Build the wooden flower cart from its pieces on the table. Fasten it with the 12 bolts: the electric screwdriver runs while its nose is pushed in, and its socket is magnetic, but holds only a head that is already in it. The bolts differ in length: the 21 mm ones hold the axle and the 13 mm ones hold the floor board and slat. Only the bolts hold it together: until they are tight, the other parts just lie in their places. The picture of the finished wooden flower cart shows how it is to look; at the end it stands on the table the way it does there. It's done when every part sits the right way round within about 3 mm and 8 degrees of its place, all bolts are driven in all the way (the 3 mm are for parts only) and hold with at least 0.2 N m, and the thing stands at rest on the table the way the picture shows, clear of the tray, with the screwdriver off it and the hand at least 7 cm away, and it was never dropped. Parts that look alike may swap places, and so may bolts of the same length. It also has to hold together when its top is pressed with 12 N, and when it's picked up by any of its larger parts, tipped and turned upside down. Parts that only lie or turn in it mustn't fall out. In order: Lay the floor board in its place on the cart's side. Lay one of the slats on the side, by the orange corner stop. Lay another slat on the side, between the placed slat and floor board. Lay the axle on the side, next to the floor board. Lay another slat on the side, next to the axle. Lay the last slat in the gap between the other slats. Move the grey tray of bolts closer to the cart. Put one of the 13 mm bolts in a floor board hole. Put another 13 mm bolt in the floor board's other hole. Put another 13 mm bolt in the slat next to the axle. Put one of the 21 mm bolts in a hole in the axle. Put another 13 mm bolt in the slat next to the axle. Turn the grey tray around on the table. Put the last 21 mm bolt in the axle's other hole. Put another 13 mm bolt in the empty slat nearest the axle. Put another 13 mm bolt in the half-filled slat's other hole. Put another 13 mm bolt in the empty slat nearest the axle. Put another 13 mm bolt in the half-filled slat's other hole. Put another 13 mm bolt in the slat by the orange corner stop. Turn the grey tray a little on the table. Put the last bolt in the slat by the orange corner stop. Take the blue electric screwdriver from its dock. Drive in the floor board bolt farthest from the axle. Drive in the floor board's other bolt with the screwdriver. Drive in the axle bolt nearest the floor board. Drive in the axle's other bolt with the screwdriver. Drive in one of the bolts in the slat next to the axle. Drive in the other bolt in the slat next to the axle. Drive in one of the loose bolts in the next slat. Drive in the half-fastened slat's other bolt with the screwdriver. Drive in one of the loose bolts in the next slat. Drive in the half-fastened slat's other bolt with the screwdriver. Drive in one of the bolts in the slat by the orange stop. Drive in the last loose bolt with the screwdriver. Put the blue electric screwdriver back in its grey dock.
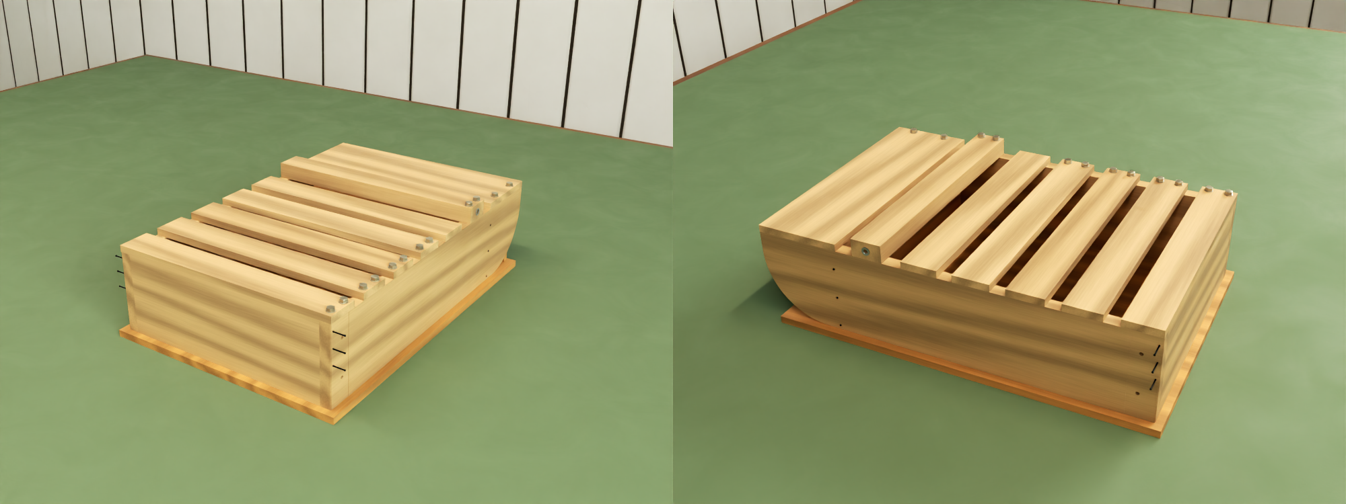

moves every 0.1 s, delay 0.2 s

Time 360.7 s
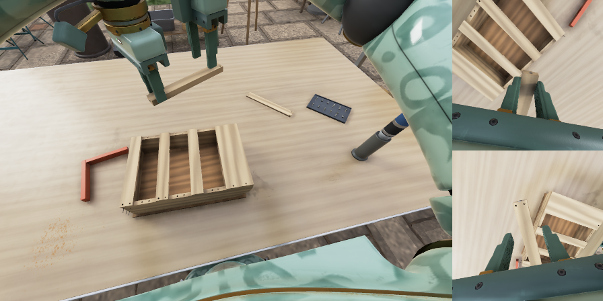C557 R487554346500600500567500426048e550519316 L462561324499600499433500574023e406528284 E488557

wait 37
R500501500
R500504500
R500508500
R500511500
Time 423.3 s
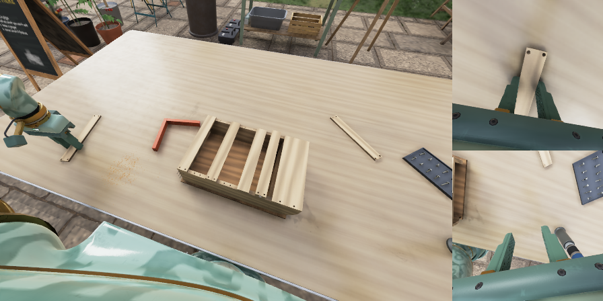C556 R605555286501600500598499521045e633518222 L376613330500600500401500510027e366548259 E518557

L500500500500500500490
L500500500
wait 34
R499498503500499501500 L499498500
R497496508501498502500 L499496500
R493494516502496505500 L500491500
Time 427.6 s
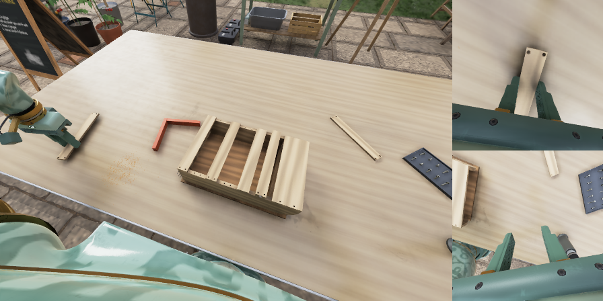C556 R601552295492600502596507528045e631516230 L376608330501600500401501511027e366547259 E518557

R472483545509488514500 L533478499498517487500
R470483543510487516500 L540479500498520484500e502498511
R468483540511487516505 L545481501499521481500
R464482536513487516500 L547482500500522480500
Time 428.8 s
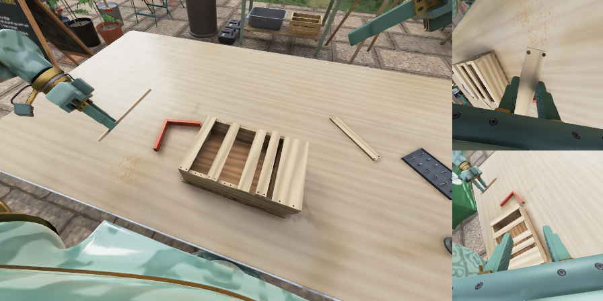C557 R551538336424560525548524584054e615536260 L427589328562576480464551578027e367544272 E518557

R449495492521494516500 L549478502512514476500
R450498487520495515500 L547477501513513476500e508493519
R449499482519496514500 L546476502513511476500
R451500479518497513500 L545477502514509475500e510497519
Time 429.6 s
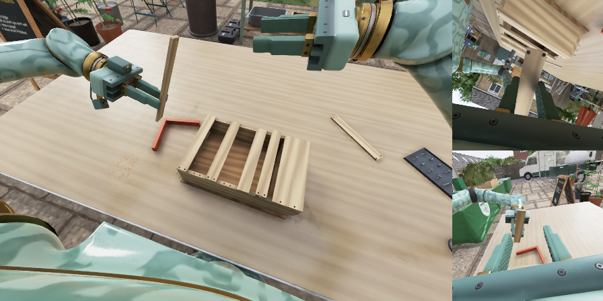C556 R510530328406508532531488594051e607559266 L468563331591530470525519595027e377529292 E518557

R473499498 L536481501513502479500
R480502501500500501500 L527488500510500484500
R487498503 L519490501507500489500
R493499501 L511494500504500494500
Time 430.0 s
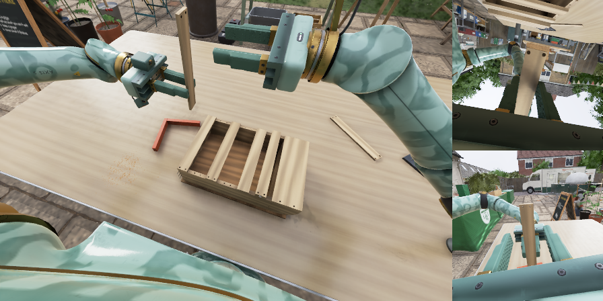C556 R496531326405501531530482594051e601563271 L485557332595506469532491594027e384533301 E518557

hold
R500500500
hold
hold
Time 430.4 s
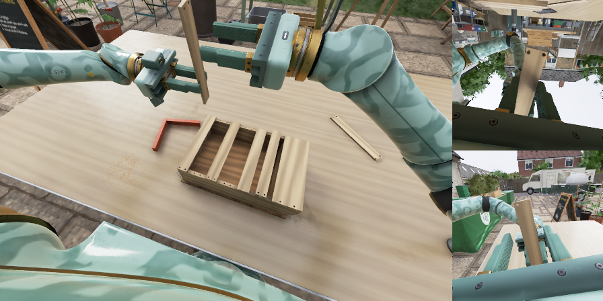C556 R494531327405500531531482594051e599562272 L489554332595501469530483594027e385533303 E518557

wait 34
R499499499
R497499500
R494498502
R489498504
R486498504
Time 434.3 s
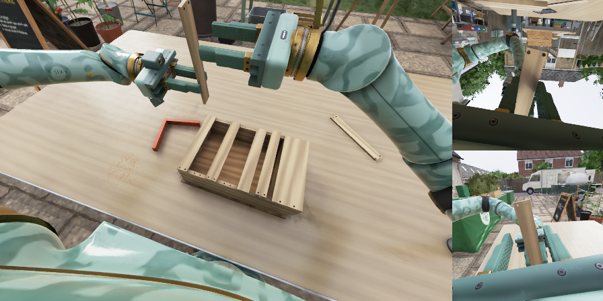C556 R493530327405500531531482594051e598562272 L489554332595501469530484594027e385533303 E518557

R488499503
R491499502
R494499501
R496498500
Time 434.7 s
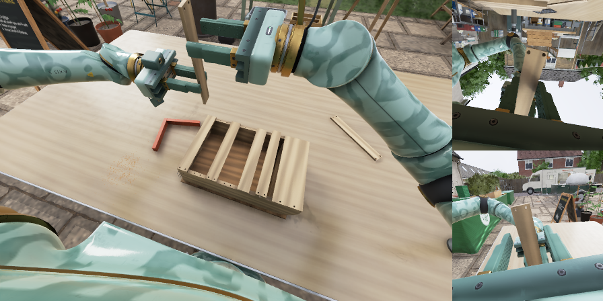C556 R488530329405500531531483594051e594561275 L489554332595501469530484594027e385533303 E518557

hold
R500499500
R501500500500500500460
R500500500500500500460
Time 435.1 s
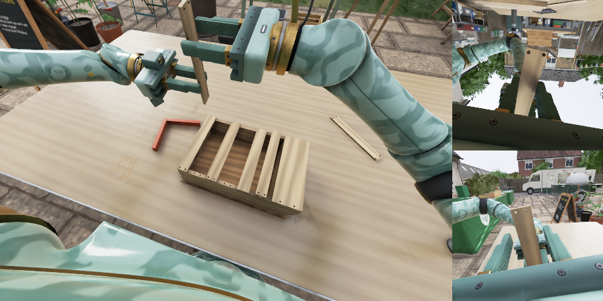C556 R487530329405500531531482594051e594561276 L489554332595501469530484594027e385533303 E518557

R500500499500500500460
R500499499500500500490
R500499500500500500490
R500499500500500500490
hold
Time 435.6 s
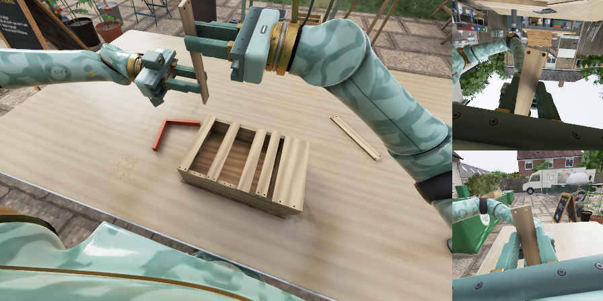C556 R487530329405501531530483594028e594561276 L489554332595501469530484594027e385533303 E518557

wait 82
L500499499501500500523
hold
hold
hold
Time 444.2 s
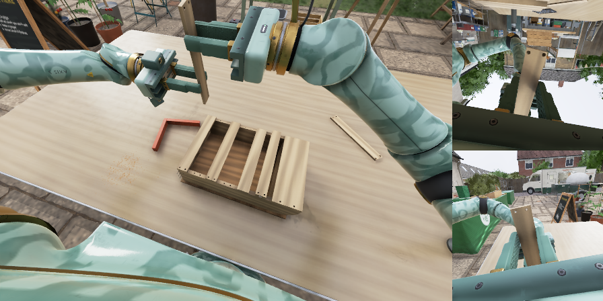C556 R487530329405501531531483594028e594561276 L489554332595501469530483594050e385533303 E518557

R501500499 L498499501
R503500498 L493499502
R506502496501500497500 L485500504
R508506494503500493500 L476501507
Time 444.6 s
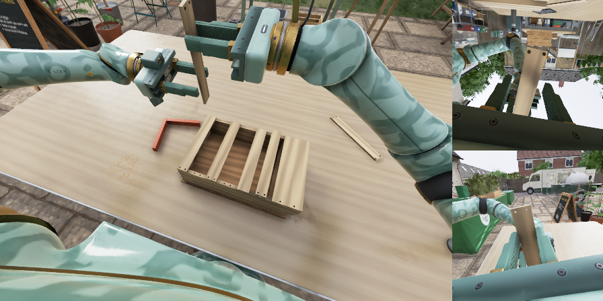C556 R487530329405501531531483594028e594561275 L488554333595501469530483594050e385533302 E518557

R508513491506499487500 L471501508502500501500
R507520489508497480500 L470501507507501502500
R506526487510495475500 L473501505513502504500
R506530485511494472500 L479500503519502507500
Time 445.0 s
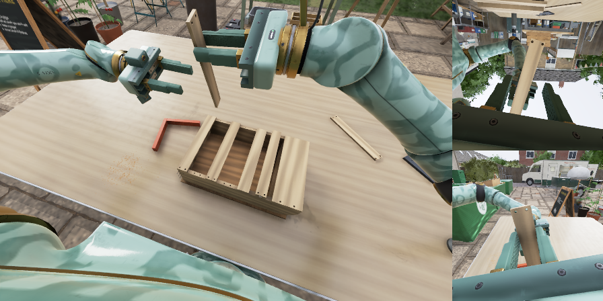C556 R491536326406516530525470592028e599555274 L476555336595503469531479593050e381534298 E518557

R508531484511493470500 L485500501524504510500
R508529484511491470500 L489500499527506511500
R508529485510489470500 L491500499528507512500e498489495
R508529483509487470500 L491500498529508512500
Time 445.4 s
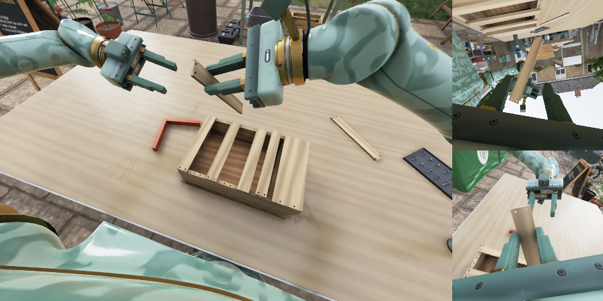C556 R494549320417549527498450586028e603541275 L469555337591526469540455580050e378532294 E518557

R510529481508485471500 L491500497529510512500
R511531483506484471500 L490502499527512513500
R511529485505483472500 L490501500526514514500
R509527483503481472500 L488499499525516514500
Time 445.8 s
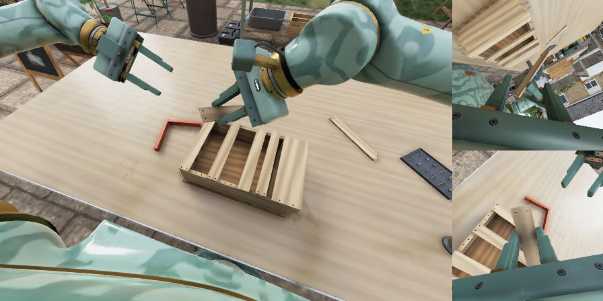C557 R497569312440578519458449575028e598533276 L464563336580554473559436549050e377535292 E518557

R509526482501481473500 L488499498524517514500
R509526484500480474500 L488499499522518514500
R509526485499480475500 L488500499521520515500
R509525486498482478500 L488500498519521515500e506486504
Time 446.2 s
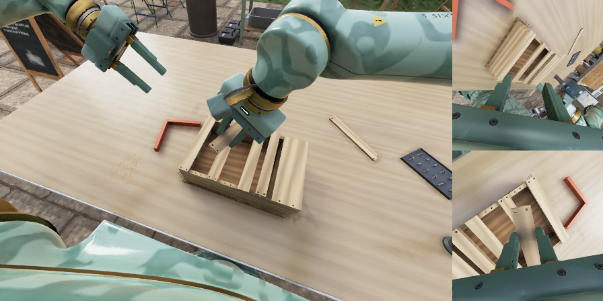C557 R501581304471595508422472556028e586522280 L458562335561577480579440508050e378531293 E518557

R508523487497485482500 L488499498518522515500
R506521490498489487500 L488498498517522516500
R503519493499493492500 L488498499515523517500
R501515496 L488498499513524518500
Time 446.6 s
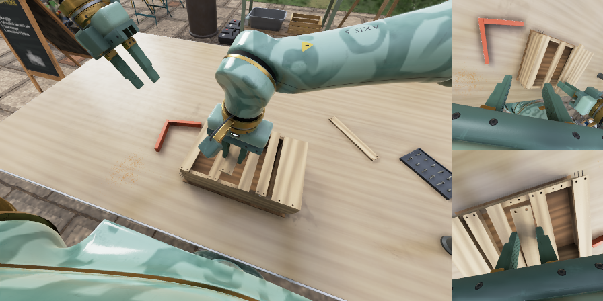C557 R504588302497600501407497537028e573514285 L453559338536593488586462466050e380522298 E518557

R500511498500499499500 L489498498511523517500e510482505
R500508499 L490497499508521515500
R500505499 L492497500506517513500
L494498500504511509500
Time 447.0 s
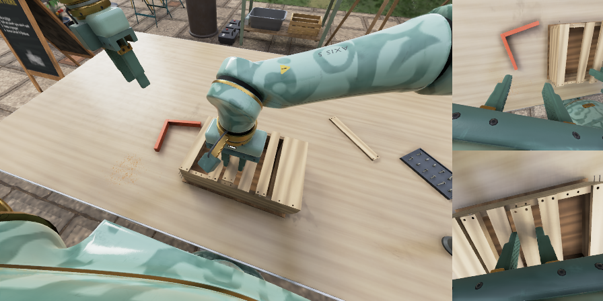C557 R505598299501600500406501533028e572520284 L448562335510599496575490434050e384519297 E518557

L497498499502506505500
L499499499501503502500
L500500499500501501500
hold
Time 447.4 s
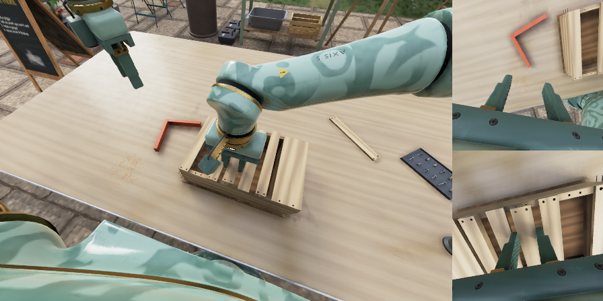C557 R505598298501600500406500533028e572520284 L447561335500600500567500425050e385516297 E518557

hold
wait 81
R500500500499500500500
R500500499498500501500
R500501498497500501500
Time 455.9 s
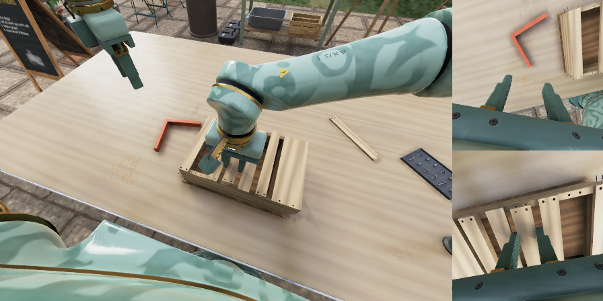C557 R505598298500600500406500534028e572520284 L447561335500600500567500425050e385516297 E518557

R500501498497500501500
R500501498498500501500
R500502499
hold
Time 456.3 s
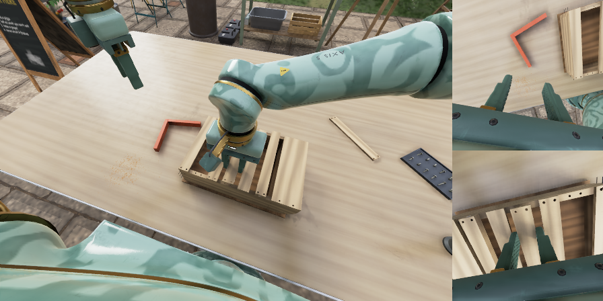C557 R505598298499600496406500534028e573522284 L446561335500600500567500425050e385516297 E518557

R500502499
hold
hold
hold
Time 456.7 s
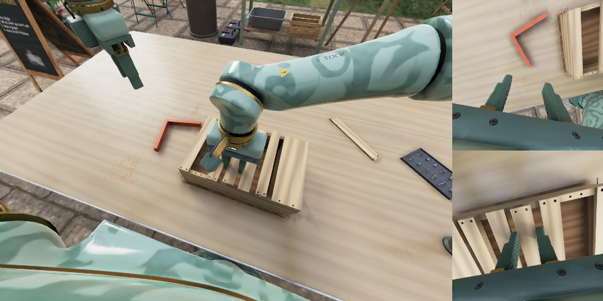C557 R505599298499600496406500534028e573522284 L447561335500600500567500425050e385516297 E518557

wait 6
R500500499499500500514
R500500499499500500505
R500500500
hold
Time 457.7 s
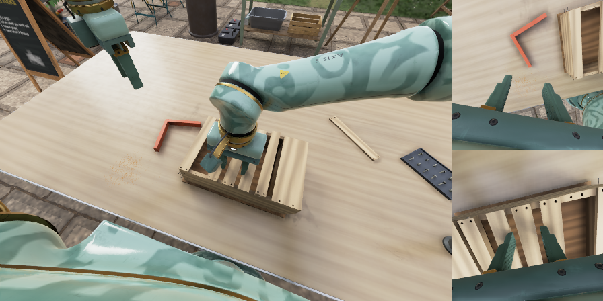C557 R505599298499600496406500533040e572522284 L447561335500600500567500425050e385516297 E518557

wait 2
R500499499
R500497499
R499494499
R499491499
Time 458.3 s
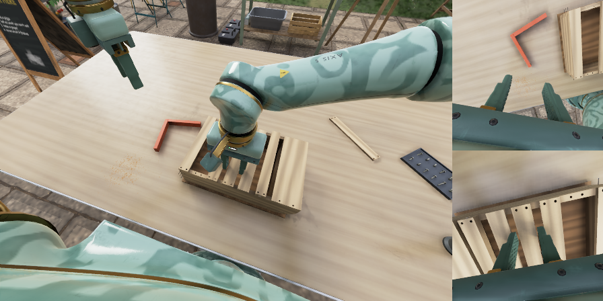C557 R505599298499600495406500533033e573522284 L447561335500600500567500425050e385516297 E518557

R499489499500500500508
R500489500
R500490500500500500515
R500492499
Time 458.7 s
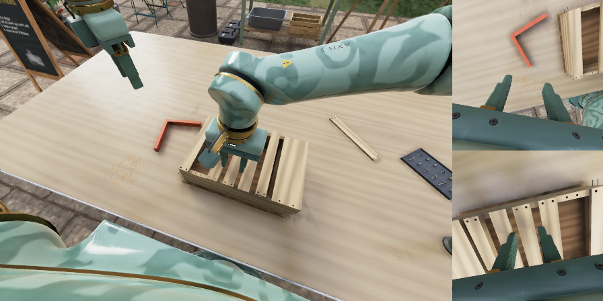C557 R504595297499600495406500534041e573520283 L447561335500600500567500425050e385516297 E518557

R500494499
hold
hold
hold
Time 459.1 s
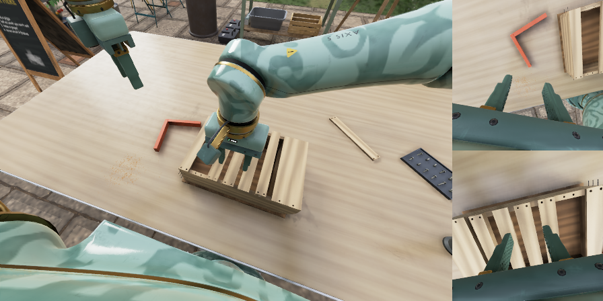C557 R504592297499600495406500534049e573518283 L447561335500600500567500425050e385516297 E518557

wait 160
R500498499
R500495499
R501492500
R505491501500503500500
R512491503500508500500
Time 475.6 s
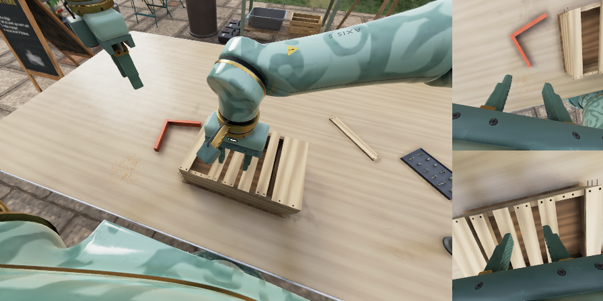C557 R504591297499600495406500534049e573517283 L447561335500600500567500425050e385516297 E518557

R523493506500514499500
R532496508500519499500
R540500510500525499500
R546504512500529498500
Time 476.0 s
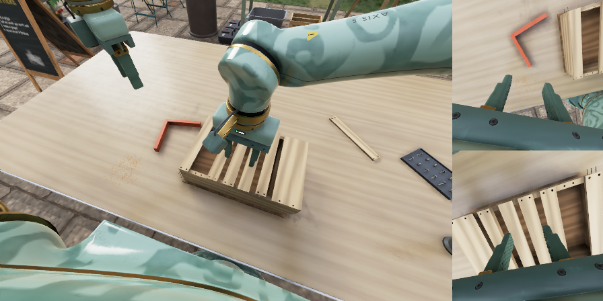C557 R512588299499600496412501547049e581516280 L447561335500600500567500425050e386516297 E518557

R549507513500530498500
R550508514501530498500
R549507513501530498500
R549506513500530499500
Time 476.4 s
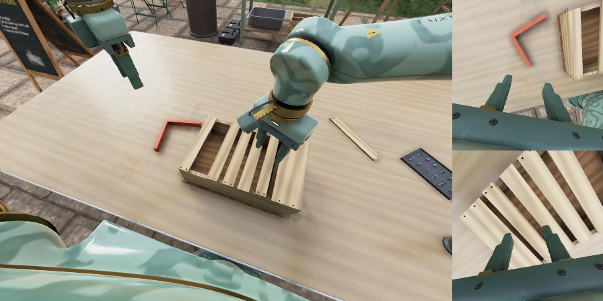C557 R531590305499600496440502580049e596517273 L446561335500600500567500425050e385516297 E518557

R550507513500530499500
R551509513500529498504
R551508512501529498500
R550506512501530498497
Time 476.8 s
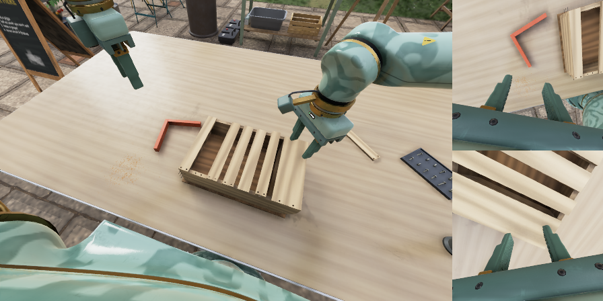C557 R553593311499600497481502598049e608521265 L447561335500600500567500425050e385516297 E518557

R549505512501530499500
R548505513500530499500
R548506512500530499500
R547506511501530499500
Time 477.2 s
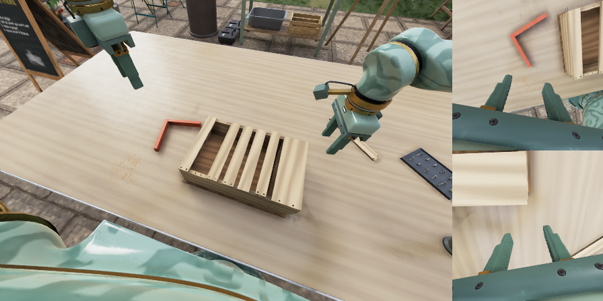C557 R574596316499600498525502597050e615524258 L446561335500600500567500425050e385516297 E518557

R546507512501530498500
R546508513501529498500
R546510514501529499500
R544511514501527500500
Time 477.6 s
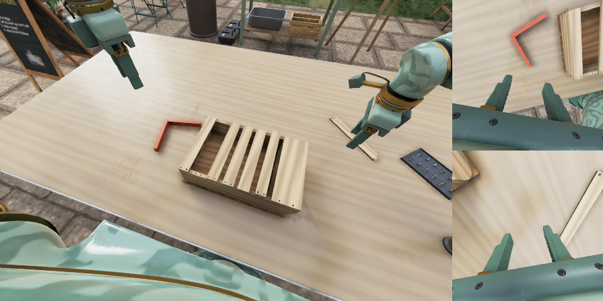C557 R595599322500600499565501576050e618528256 L447561335500600500567500425050e385516297 E518557

R537512510501523499500
R528513507501517499500
R517515504501511499500
R508515502500505499500
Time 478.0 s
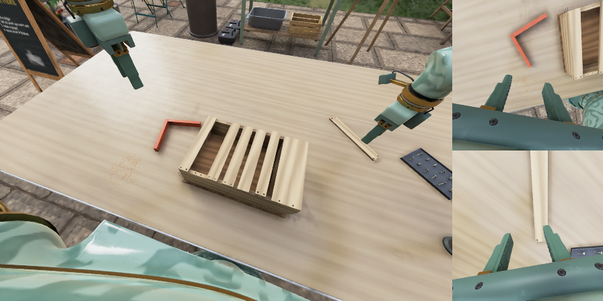C557 R612605327500600500589500546050e618533257 L447561335500600500567500425050e385516297 E518557

R502511501
R500506500
R500502500501500500500
hold
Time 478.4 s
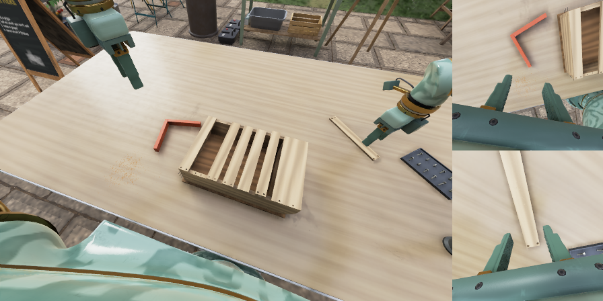C557 R616610328500600499592500540050e617536258 L446561335500600500567500425050e385516297 E518557

R500500499
hold
hold
hold
